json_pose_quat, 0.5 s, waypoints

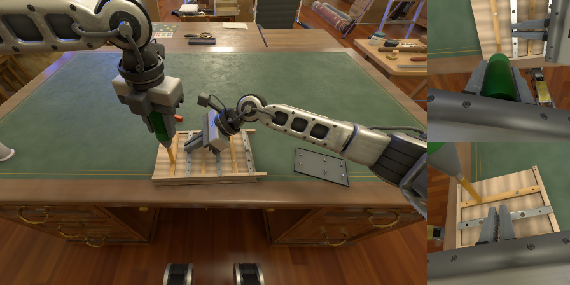R 436 70 62, -3 77 -64, 100 5 1, 5. L 394 115 176, 1 0 -100, -31 -95 0, 38. Base. Head 0 50. Camera 117 0 459, 64 0 -77, 0 -100 0
{"right": {"position": [0.436, 0.070, 0.062], "rotation": [0.304, -0.625, -0.656, -0.294], "gripper": 0.005}, "left": {"position": [0.394, 0.115, 0.176], "rotation": [0.001, -0.988, 0.157, -0.005], "gripper": 0.038}, "base": [0.000, 0.000, 0.000], "head": [-0.002, 0.872]}

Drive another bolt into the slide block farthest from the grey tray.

{"right": {"position": [0.436, 0.068, 0.066], "rotation": [0.303, -0.626, -0.656, -0.293], "gripper": 0.008}, "left": {"position": [0.394, 0.117, 0.211], "rotation": [0.001, -0.987, 0.158, -0.002], "gripper": 0.000}}
